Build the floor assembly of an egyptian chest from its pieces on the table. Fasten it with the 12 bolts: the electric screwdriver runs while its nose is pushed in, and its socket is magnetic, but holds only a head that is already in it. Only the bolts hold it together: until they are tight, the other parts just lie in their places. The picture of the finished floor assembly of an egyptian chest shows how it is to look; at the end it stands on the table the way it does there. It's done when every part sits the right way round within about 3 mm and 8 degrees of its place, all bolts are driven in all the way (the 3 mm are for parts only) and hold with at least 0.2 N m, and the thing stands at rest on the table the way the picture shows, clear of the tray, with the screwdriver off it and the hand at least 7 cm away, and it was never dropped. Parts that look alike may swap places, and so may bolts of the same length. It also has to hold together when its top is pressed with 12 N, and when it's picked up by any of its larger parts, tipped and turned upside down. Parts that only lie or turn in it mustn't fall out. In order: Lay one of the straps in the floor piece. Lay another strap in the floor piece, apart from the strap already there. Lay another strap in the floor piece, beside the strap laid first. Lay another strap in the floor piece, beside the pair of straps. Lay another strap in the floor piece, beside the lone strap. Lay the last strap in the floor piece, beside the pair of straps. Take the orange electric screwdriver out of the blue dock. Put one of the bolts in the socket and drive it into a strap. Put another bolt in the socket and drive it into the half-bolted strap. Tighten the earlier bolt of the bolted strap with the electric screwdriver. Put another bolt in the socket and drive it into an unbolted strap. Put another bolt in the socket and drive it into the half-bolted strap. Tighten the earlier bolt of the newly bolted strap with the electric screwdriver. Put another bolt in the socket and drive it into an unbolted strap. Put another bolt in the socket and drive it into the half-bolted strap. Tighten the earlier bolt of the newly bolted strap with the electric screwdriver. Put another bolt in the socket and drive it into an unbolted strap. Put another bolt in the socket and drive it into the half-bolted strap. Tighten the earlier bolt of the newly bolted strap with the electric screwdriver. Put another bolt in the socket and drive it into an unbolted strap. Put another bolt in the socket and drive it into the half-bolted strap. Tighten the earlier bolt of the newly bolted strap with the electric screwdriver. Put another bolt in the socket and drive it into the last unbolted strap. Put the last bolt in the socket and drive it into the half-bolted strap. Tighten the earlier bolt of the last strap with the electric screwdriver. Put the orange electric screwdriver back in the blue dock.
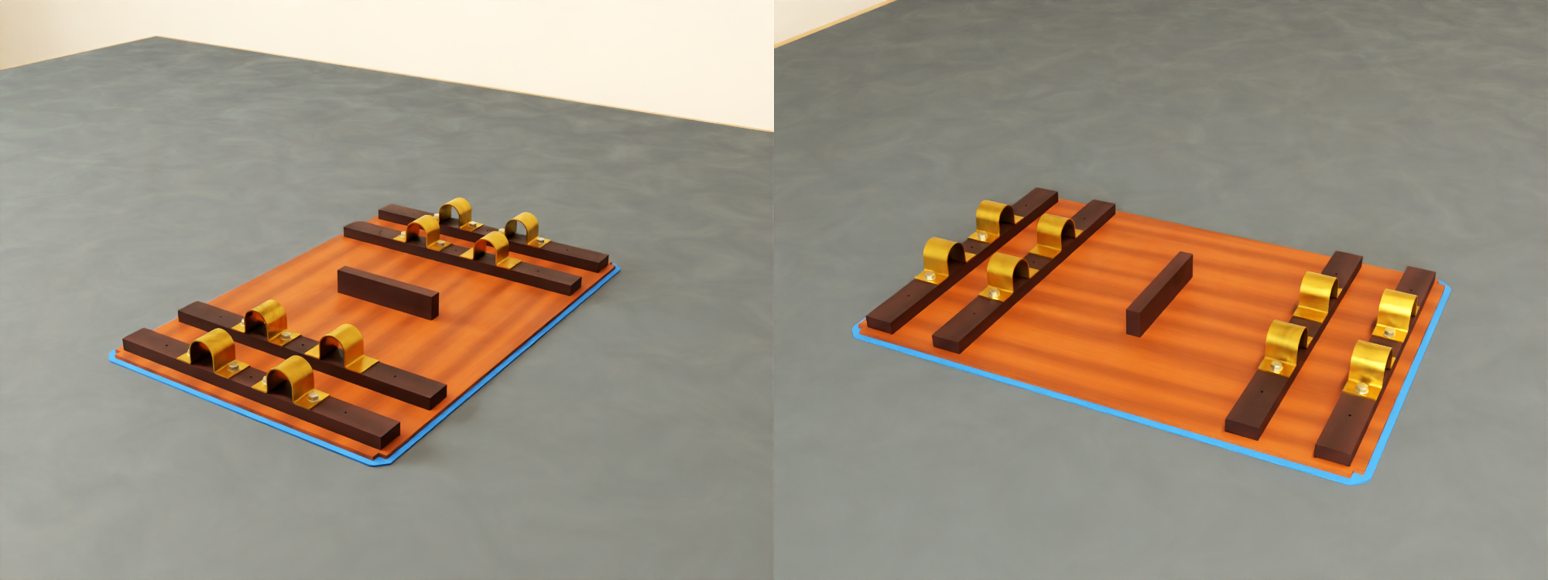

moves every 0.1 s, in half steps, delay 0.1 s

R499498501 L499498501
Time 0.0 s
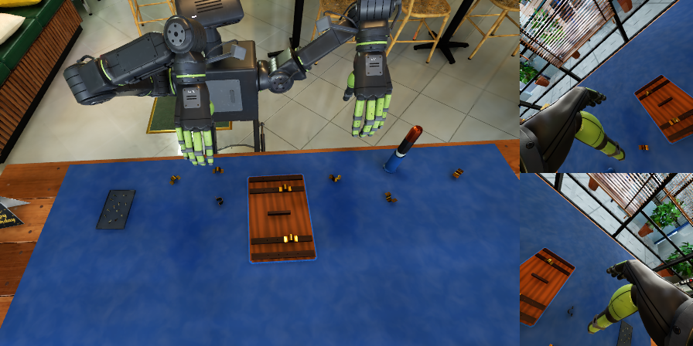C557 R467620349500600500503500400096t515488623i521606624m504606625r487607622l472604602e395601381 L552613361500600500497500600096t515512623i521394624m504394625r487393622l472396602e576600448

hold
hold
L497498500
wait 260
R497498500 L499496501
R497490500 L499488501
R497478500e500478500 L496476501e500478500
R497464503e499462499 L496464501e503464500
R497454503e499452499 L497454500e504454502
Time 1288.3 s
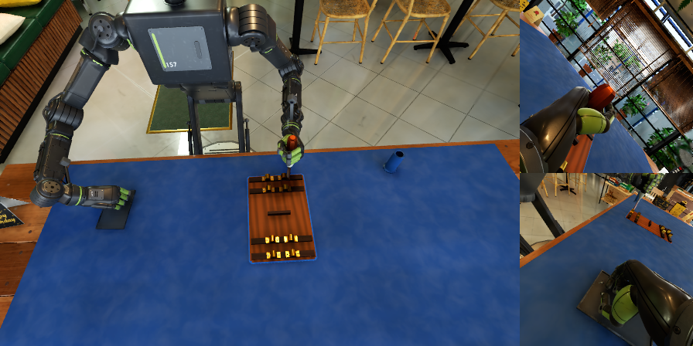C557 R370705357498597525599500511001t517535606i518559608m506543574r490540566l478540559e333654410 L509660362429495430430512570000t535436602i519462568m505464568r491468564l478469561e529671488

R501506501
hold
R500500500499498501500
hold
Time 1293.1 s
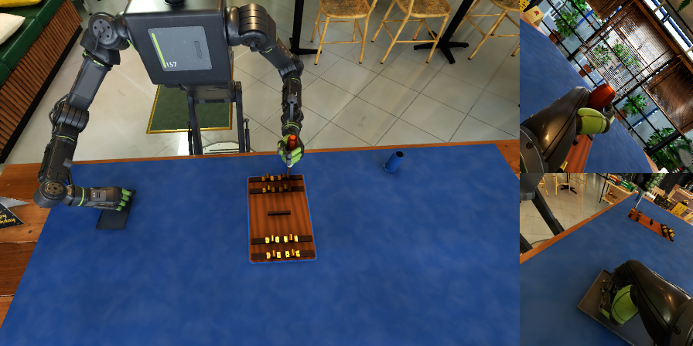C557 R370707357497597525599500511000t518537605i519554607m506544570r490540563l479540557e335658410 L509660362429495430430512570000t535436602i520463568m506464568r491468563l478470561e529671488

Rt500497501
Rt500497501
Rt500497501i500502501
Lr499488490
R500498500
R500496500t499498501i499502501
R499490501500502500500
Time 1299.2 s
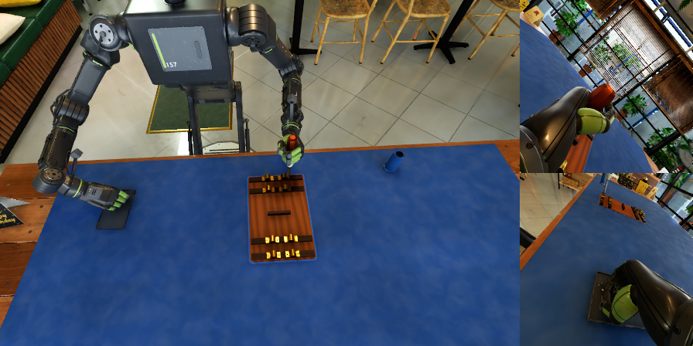C557 R371706358507597524596500474000t518539606i519552608m506543570r490541563l478540557e330661421 L509660362429495430430512570000t535436602i520463568m506464568r491468563l478470561e529671488

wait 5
Rt500502499
R500494500t501504498i501496498m500500498r499500498l501500498
R500490500m500500497r499500497
R499484501m500500497l501501498
R500480503t500505497m500500497r500501497l500501498
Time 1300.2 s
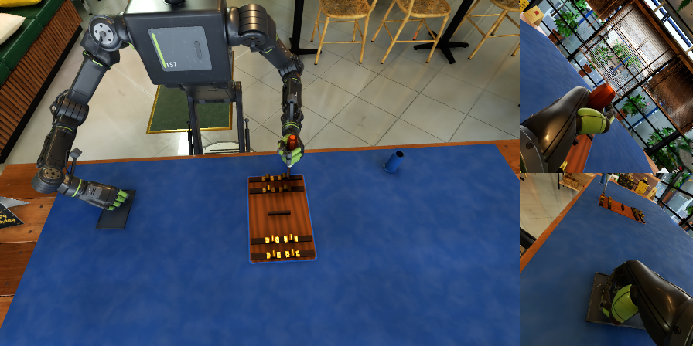C557 R371705358507597524596500474000t518539606i520552608m506544568r490541560l479540555e330660421 L509660362429495430430512570000t535436602i520463568m506464568r491468563l478470561e529671488

R501480501m500500497l500501498
R500486500r500501497l500500498
Rm500501498l500501498
hold
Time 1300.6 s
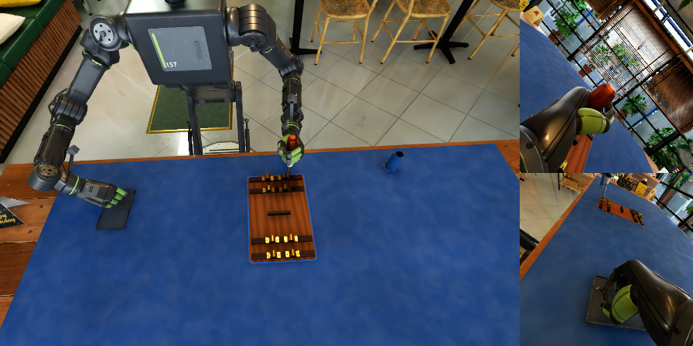C557 R371702358507597524596500474000t518539606i520552608m506544565r490542558l478541552e329659421 L509660362429495430430512570000t535436602i520463568m506464568r491468563l478470561e529671488

R500498500r500501499
Ll500489485
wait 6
Lm499490492
hold
hold
hold
R503498500500504500500 L500494500l500490485
R509494497500510500500 L500490500m500490491
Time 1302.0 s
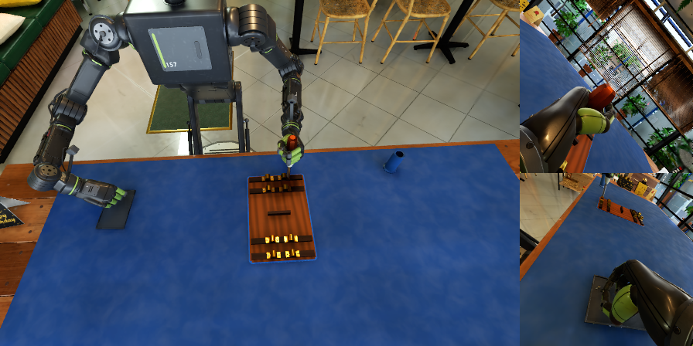C557 R371702357507597524596500474000t518539606i520552608m506545564r490543557l478542551e329659421 L509660362429495430430512570000t535436602i520462568m505464568r491468564l478469561e529671488

R519488493501520499500 L497480500
R531484489503534497500 L494470494r498489490
R544480483504546496500 L489458486
R554474476507556496500 L479448475
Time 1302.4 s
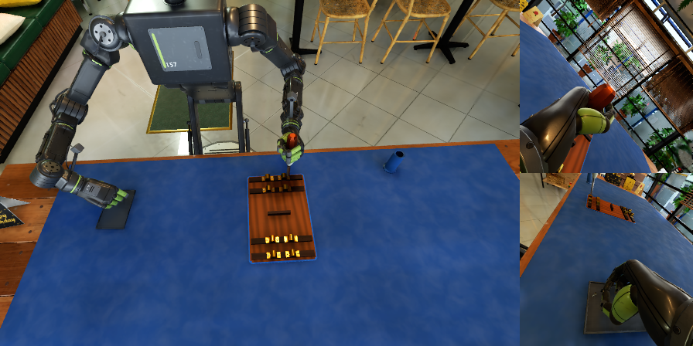C557 R375700356511596524591500459000t518539606i520552608m506545564r490543557l478542551e329661423 L508656362429495430430512570000t535436602i520462568m505464568r491468564l478470561e532670487

R561470475509560492500 L470440462
R566470473512562486500 L460434452500502497500
R567470472515562481500 L453432448e553484399
R570470469515558475500 L449432446500502497500e542484391
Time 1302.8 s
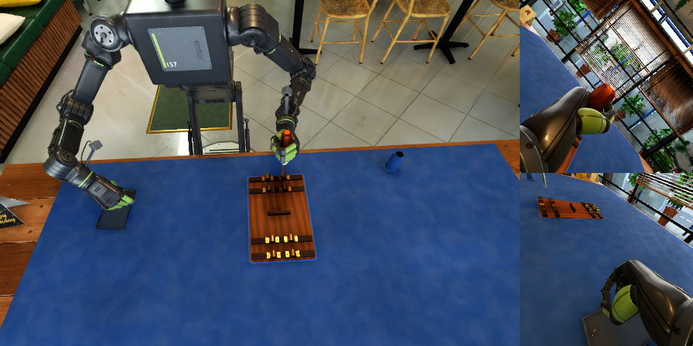C557 R390693350530593522561499421000t518539606i520552608m506545564r490543557l478542551e334666424 L500643352428495431430512571000t535436602i520462568m505464568r491468564l478470561e545667468

R570470469515554469500 L446434446e528484388
R569472471517548462500 L443436449500500497500e514486384
R569472471514544454500t501505498 L438434452
R569476471510538449500 L435438455500502497500e483494386
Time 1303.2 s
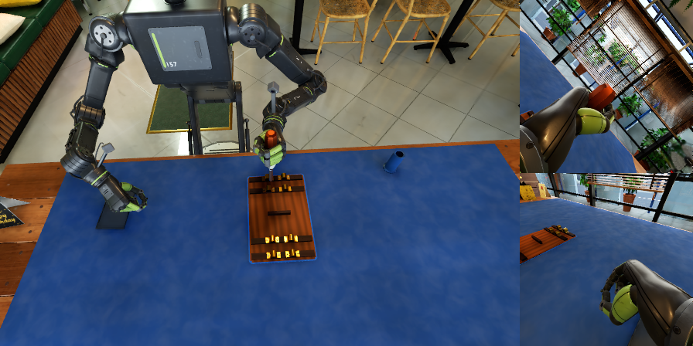C557 R407687342559579516526500404000t518539606i520552608m506545564r490543557l478542551e344673425 L489629341428495431431513571000t535436602i520463568m505464568r491468564l478470561e547666443

R569476473508532445500 L430438456
R567478475507526444500 L429442460500502497500l499490485e457494394
R564480475504520441500 L423444466
R563482476502516438500 L419446470497502497500e439492407
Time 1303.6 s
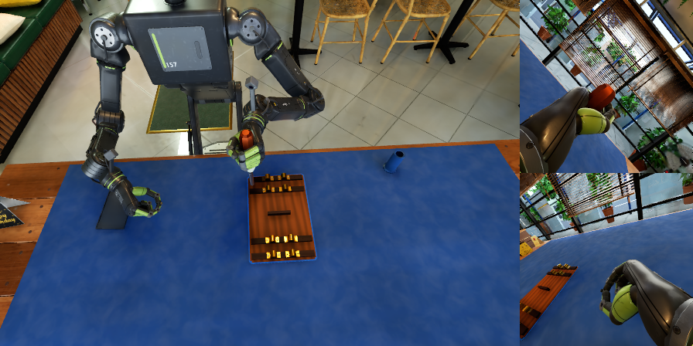C557 R421681336585552505506500400000t518540607i520552608m506545564r490543557l478542551e356680427 L476618332427495432432514572000t535436602i520463568m505464568r490468564l478470561e540665426

R560486479500512439500e569522512 L414450474r499488490
R551488481500508445500e545510501 L413456478500502497500
R541490485498506455500e534504495 L410460484500502497500
R527492491498504469500 L407462489
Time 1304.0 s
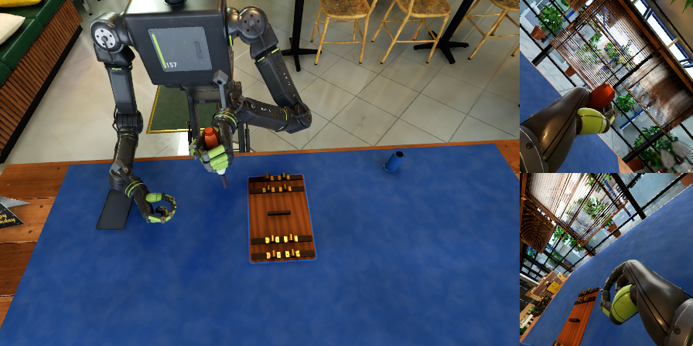C557 R435677330599510497497501400000t518540607i520552608m506545564r490543557l478542551e370684429 L458608325426495433433516573000t535436602i520463568m505464568r491468563l478470561e525664407

R516494496499502482500e520502498 L408468493500502497500e418488451
R508496500500502492500e499498496 L404474498e428478456
L408478502499502499500l500490486e445466456
L419482505
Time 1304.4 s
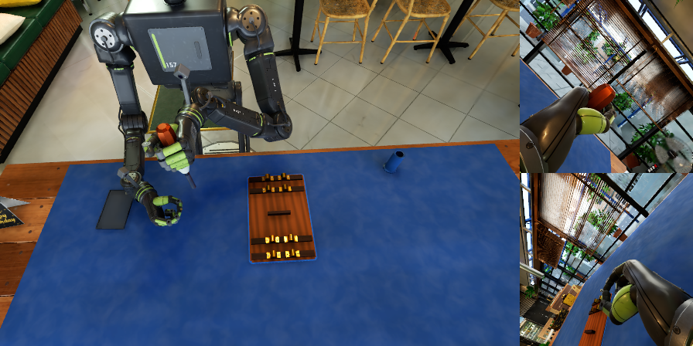C557 R439675328600494495495501400000t518540607i520552608m506545564r490543557l478542551e373685428 L437602323425495434434517574000t535436602i520463568m505464568r491468563l478470561e508661396

L436486505500500497500e452484479
L457490507
L476492506
L490496504
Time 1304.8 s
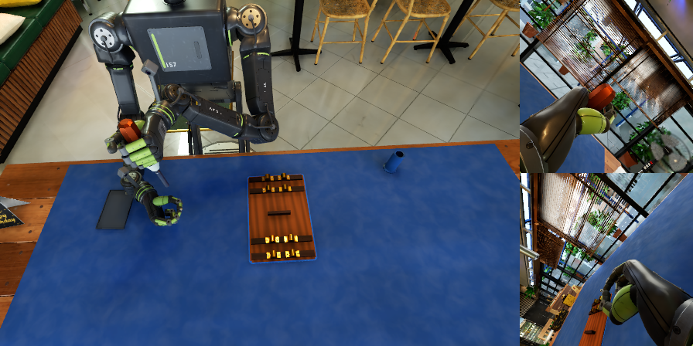C557 R439675328600494495495501400000t518540607i520552608m506545564r490543557l478542551e373684428 L422599324425495435435518574000t535436602i520463568m505464568r491468563l478469561e496657391

L499496501
Lm500490492
hold
hold
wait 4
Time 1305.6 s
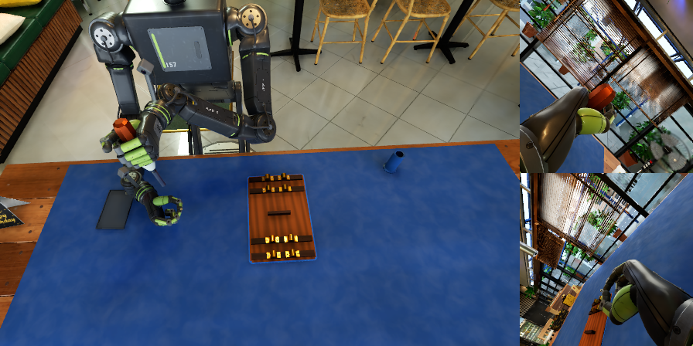C557 R439675329600494495495501400000t518540607i520552608m506545564r490543557l478542551e373684428 L421599324425495435435518574000t535436602i520463568m506464568r491468563l478469561e496656391

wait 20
L503500503
L504510502500502500500
Rt501505497 L508524500500502503500e517516512
L516542499503502506500
